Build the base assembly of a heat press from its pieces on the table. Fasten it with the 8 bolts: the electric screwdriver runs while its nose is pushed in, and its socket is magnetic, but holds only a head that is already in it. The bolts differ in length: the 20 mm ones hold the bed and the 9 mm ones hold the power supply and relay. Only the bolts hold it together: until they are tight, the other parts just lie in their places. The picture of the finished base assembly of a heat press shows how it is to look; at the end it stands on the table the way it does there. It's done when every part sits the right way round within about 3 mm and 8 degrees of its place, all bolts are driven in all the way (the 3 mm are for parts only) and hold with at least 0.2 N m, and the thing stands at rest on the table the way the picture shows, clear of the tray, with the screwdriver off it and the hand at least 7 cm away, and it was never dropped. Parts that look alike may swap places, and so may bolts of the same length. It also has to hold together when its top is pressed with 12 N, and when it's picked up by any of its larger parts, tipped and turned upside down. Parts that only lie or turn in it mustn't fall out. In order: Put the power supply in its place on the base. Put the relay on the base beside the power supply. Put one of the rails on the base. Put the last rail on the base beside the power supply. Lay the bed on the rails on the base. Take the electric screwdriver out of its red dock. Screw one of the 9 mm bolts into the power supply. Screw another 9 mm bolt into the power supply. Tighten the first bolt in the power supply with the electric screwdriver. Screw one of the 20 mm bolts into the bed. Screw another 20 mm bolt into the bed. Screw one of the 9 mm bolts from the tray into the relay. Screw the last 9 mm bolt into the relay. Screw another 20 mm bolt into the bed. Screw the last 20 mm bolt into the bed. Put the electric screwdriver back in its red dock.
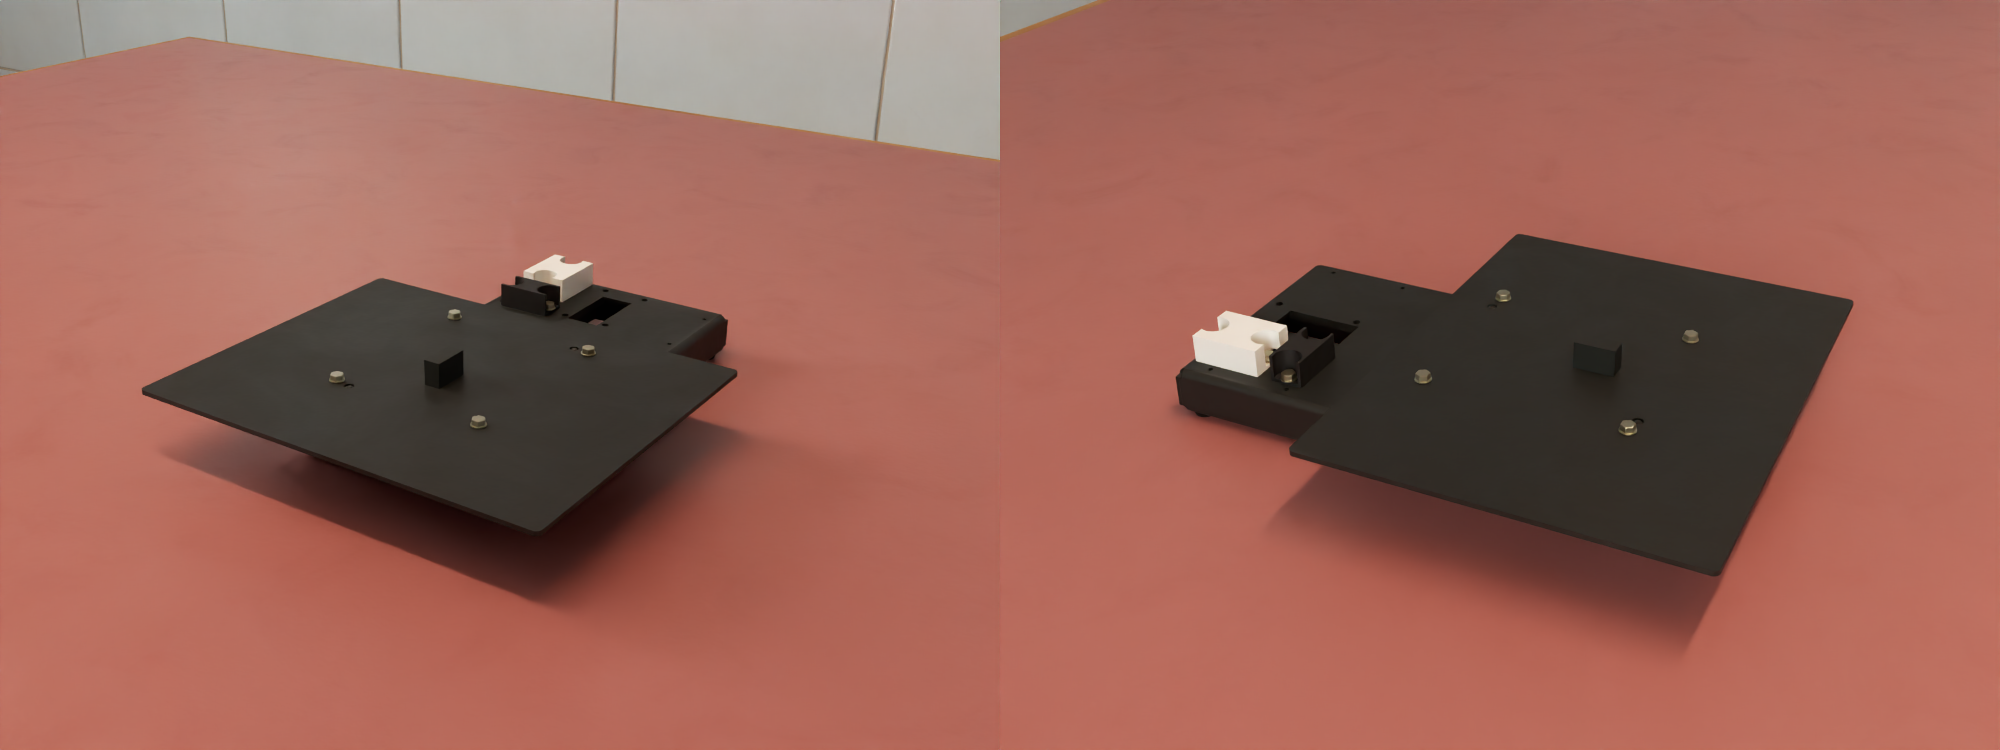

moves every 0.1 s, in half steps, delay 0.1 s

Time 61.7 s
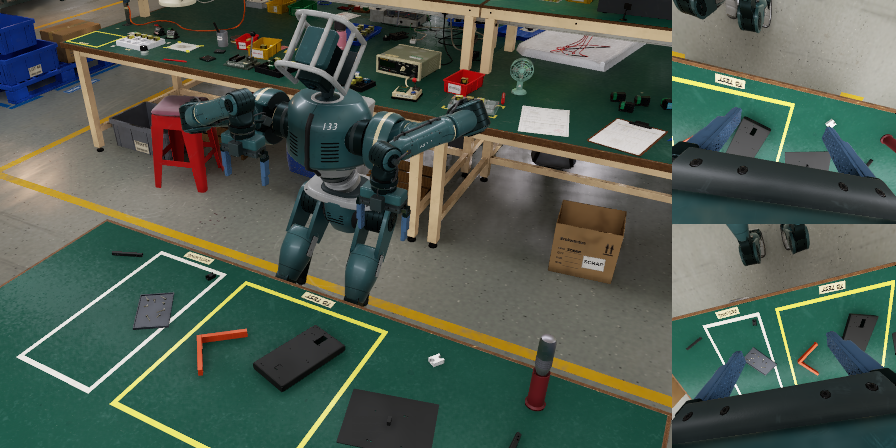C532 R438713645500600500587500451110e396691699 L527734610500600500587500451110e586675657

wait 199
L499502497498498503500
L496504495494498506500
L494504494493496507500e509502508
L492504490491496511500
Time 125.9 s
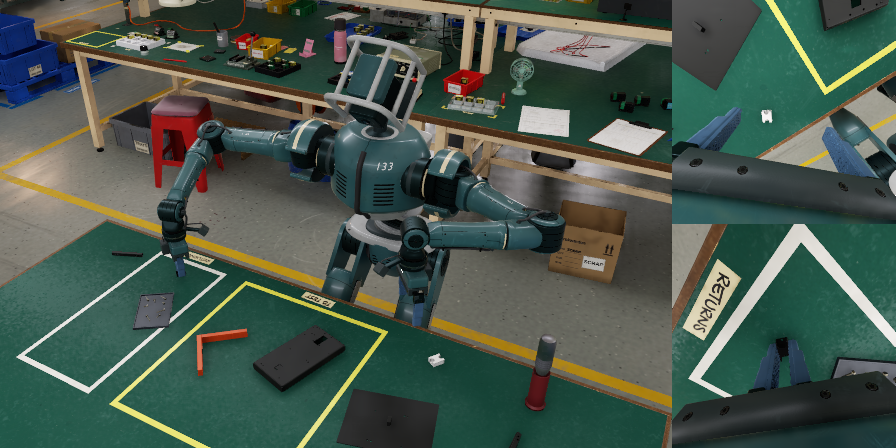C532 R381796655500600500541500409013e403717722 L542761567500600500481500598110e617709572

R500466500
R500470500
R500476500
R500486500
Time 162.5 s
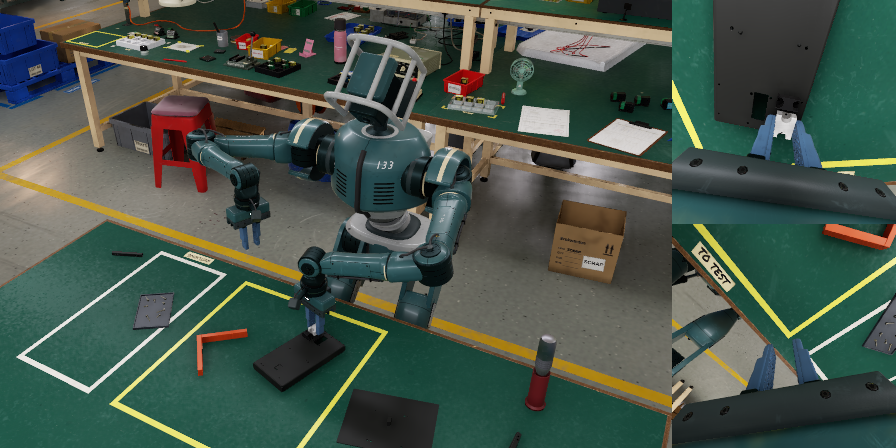C532 R438761637500600500419500441024e398714700 L484794586500600500432500573024e553725564

hold
L500500500
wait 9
L502502501
L502504501
L501504503
hold
L499504502
hold
hold
L500504500
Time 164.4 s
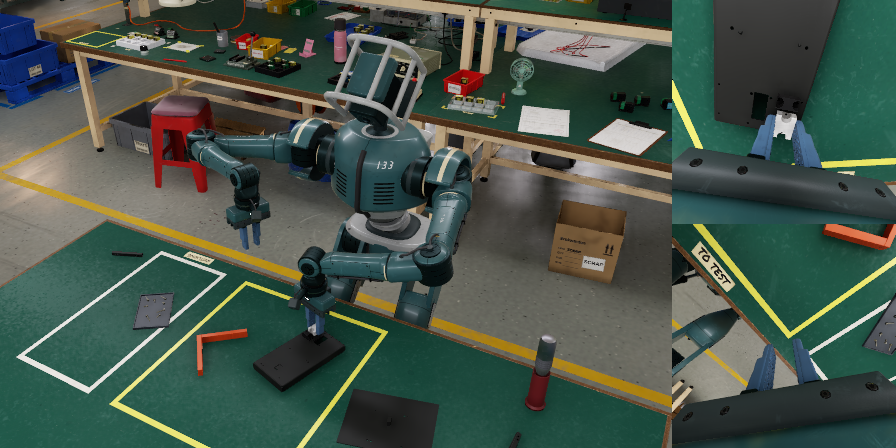C532 R438761637500600500419500441024e398714700 L484794586500600500432500573024e553725564

hold
hold
L502504501
hold
hold
hold
L499506502
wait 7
L502506501500500500515
L502506501500500500510
L500504500
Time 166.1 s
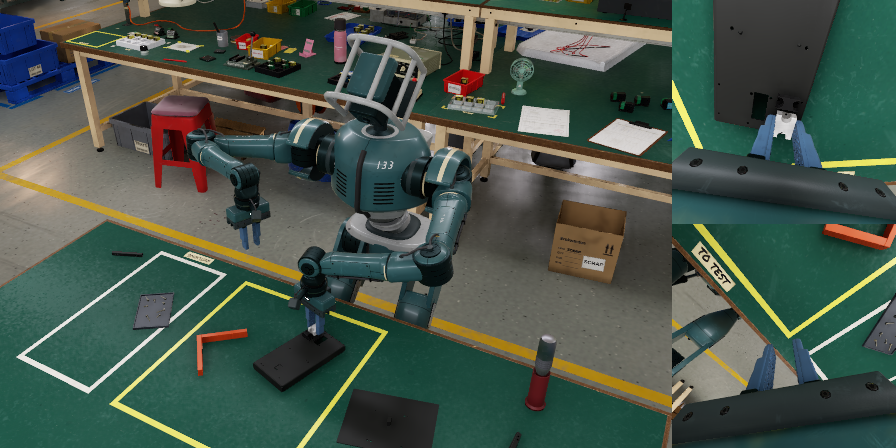C532 R438761637500600500419500441024e398714700 L484795587501600500432501573032e553726564

hold
L500498500
L500494500
L500486500
L500480500
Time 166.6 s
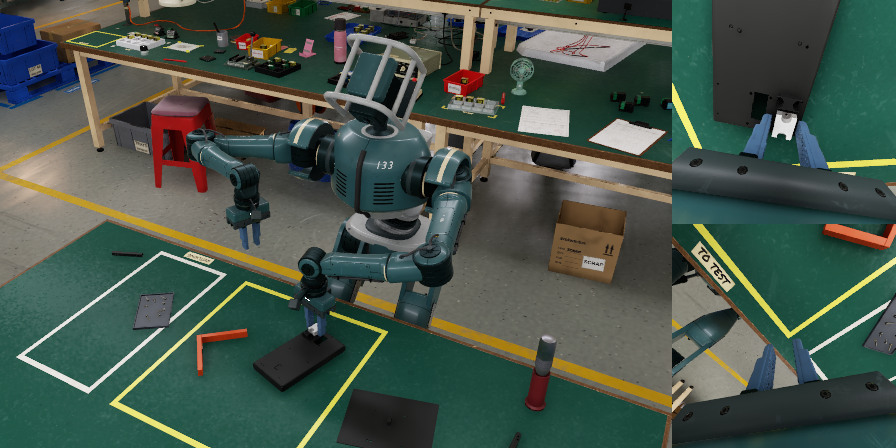C532 R438761637500600500419500441024e398714700 L484794587501600500432500573034e553725564

L500476500
L500472500
L500470500
L500474500
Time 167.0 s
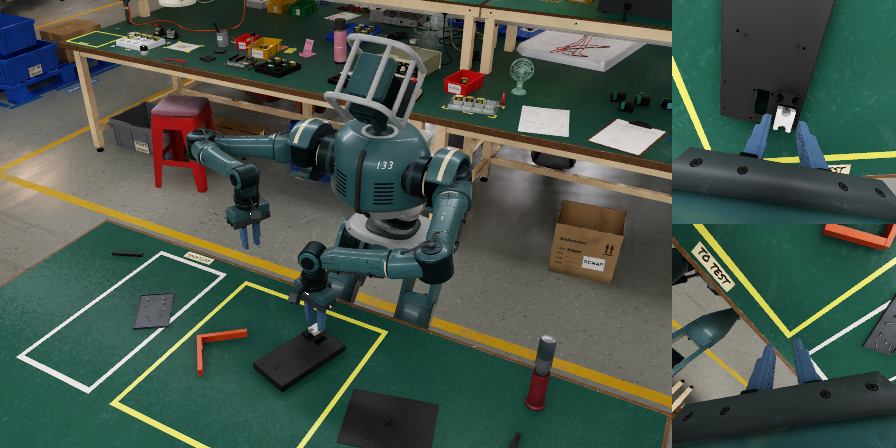C532 R438761637500600500419500441024e398714700 L484789587500600500432500573034e554722563

L500482500
hold
hold
hold
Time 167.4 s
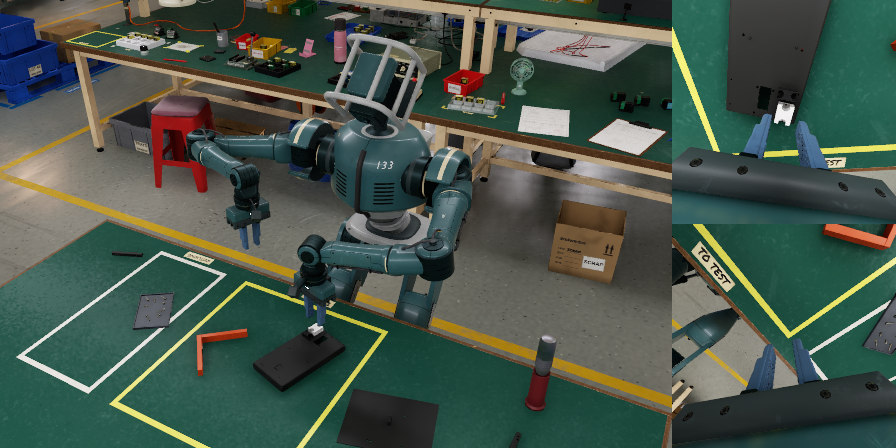C532 R438761637500600500419500441024e398714700 L484786587501600500432500573034e554721563

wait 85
L501500498
L507498493500496500500
L517496485500490500540
L534494470500482500540
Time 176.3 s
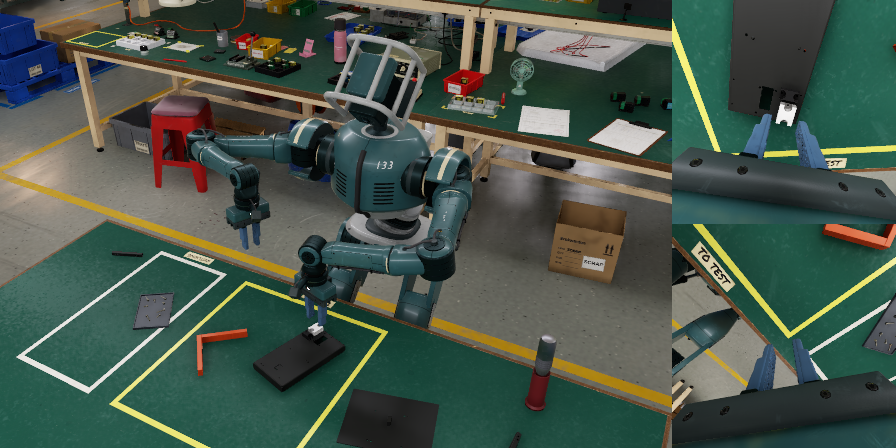C532 R438761637500600500419500441024e398714700 L485785585501600500429501571037e556721563

L552490457500476500540
L566488443500468500540
L576486435500462500540
L580488433500462500540
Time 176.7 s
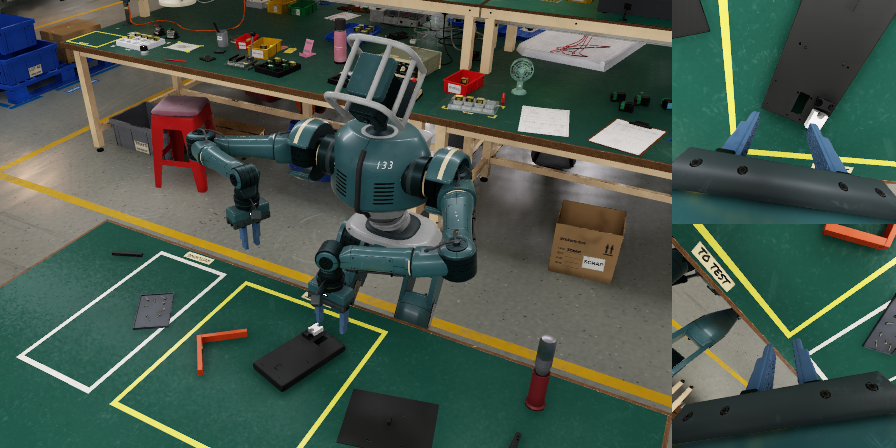C532 R438761637500600500419500441024e398714700 L498783574500600500415500553073e572719560

L579490434500462500538
L577492433500462500500
L577494433500462500500
L579496434500462500500e575488513
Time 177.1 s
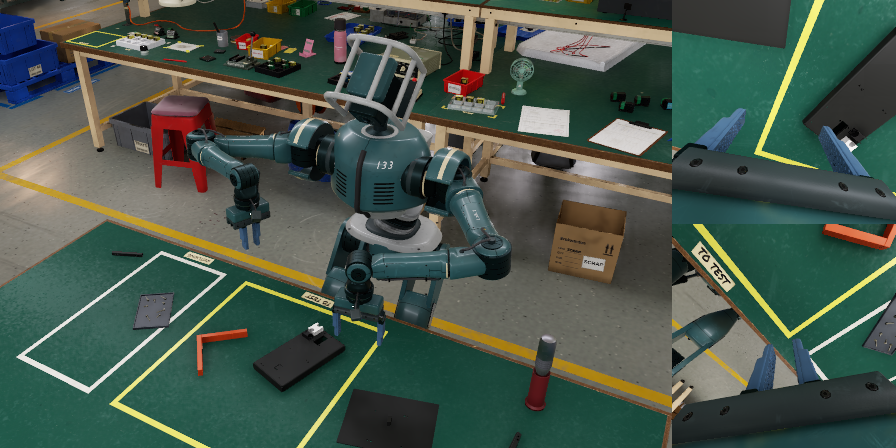C532 R438761637500600500419500441024e398714700 L515781560500600500404500528109e590718561

L580498433500462500500
L579496430500462500500
L581496431501462498500
L580498433501460498500
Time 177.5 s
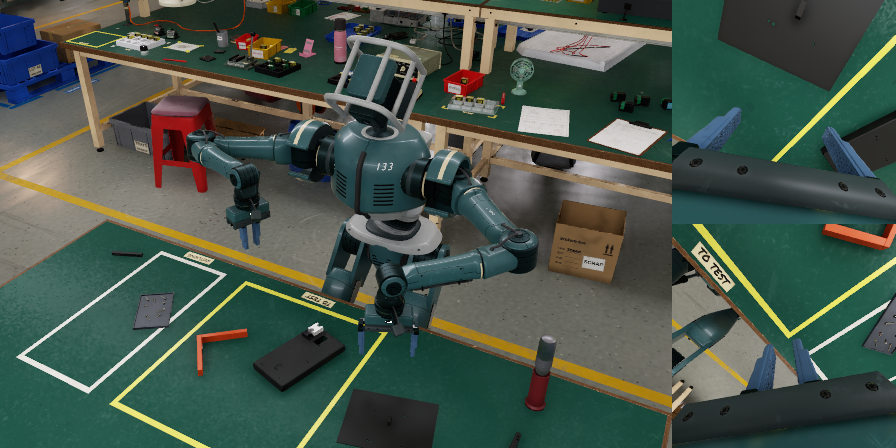C532 R438761637500600500419500441024e398715700 L532781546500600500400500500110e604717566

L578498432498460499500
L579500430498460499500
L579502430500462500500e534494517
L579502430500462500500
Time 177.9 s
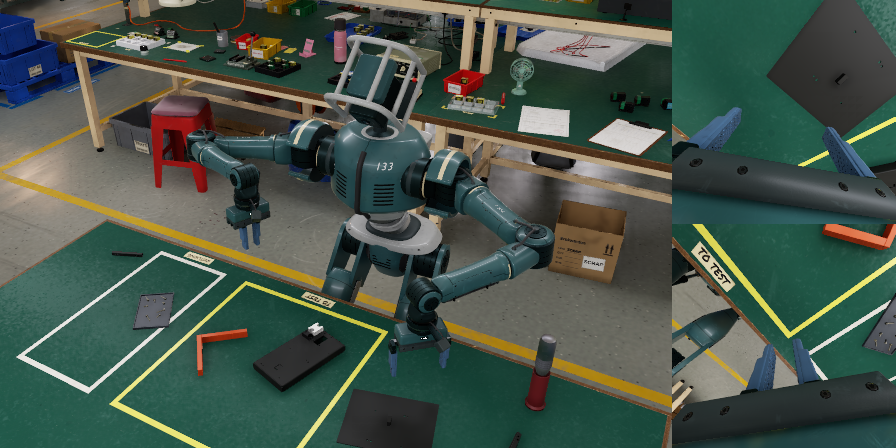C532 R438761637500600500419500441024e398714700 L549781532500600500404500471110e613716570

L579504430498462499500
L579506434498462499500
L579506434500462500500
L578504436500462500500
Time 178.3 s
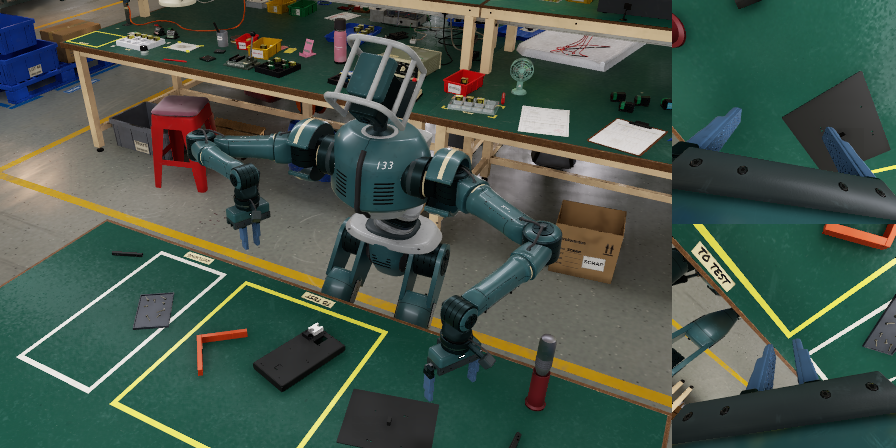C532 R438761637500600500419500441024e398714700 L566781518499600500416500445110e617717572

L578506436498462499500
L579508434498462499500
L578510432500462500500
L570512436500464500500
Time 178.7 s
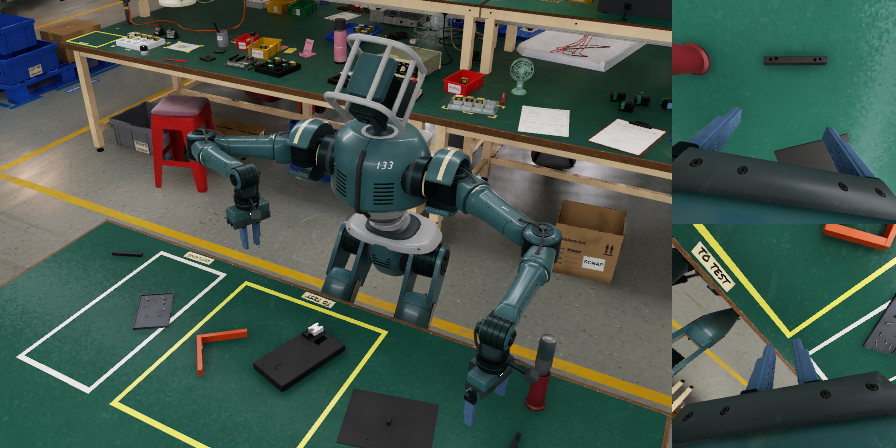C532 R438761637500600500419500441024e398714700 L583783504499600500435500424110e615718571

L561512447498470499500
L544508462498478499500
L528504473498486499500
L513502484
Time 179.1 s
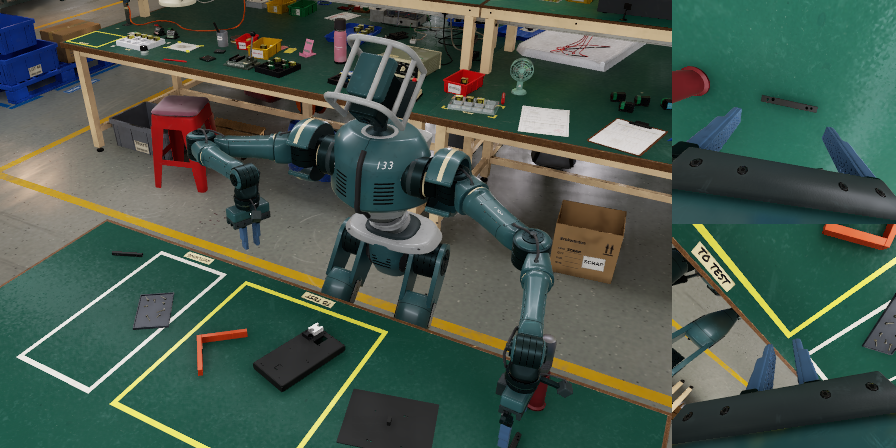C532 R438761637500600500419500441024e398714700 L593785495499600500449500414110e609720568

L503500495498498499500
L500500500
hold
hold
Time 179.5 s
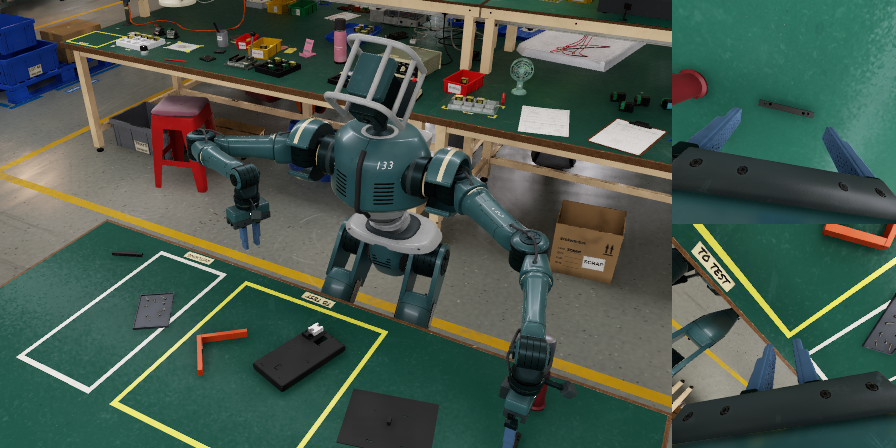C532 R438761637500600500419500441024e398714700 L594785495500600500450500414110e609720568

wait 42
L500504500
L498510499
L498520496
L498530496500502500500
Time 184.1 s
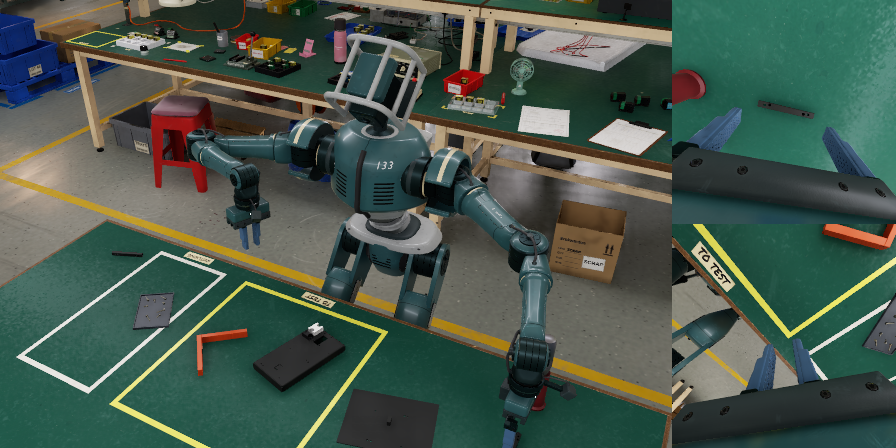C532 R438761637500600500419500441024e398714700 L593787494500600499450499414110e608721567

L497542498
L499546497500502500500
L498544499
L497536498500502500500
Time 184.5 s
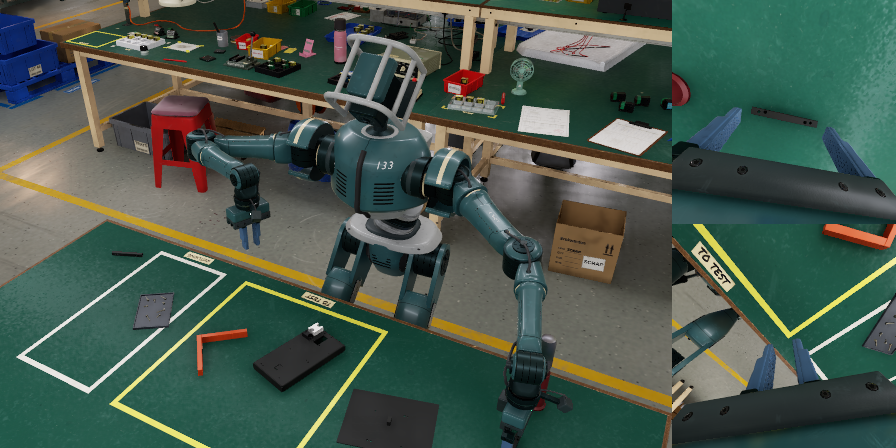C532 R438761637500600500419500441024e398714700 L593796494500600500448500414110e604725566

L498528499
L500518500
L502510501
L500504500
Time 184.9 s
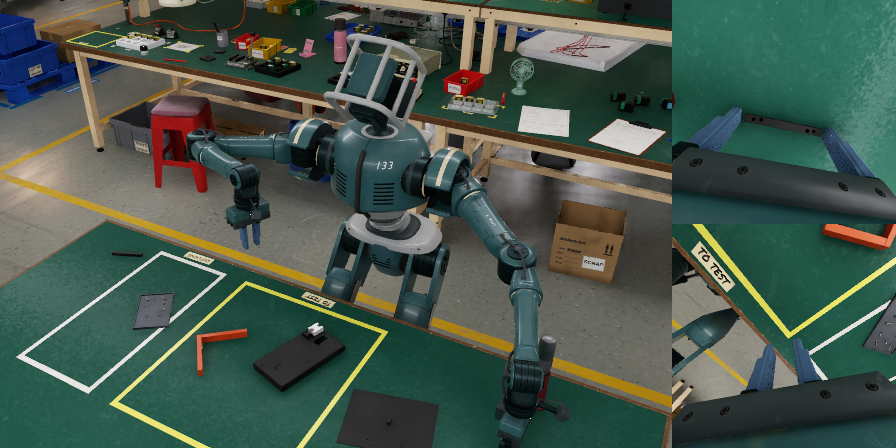C532 R438761637500600500419500441024e398714700 L593800494500600500448500415110e602727566

hold
hold
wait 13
L500500500500500500460
L500500500500500500460
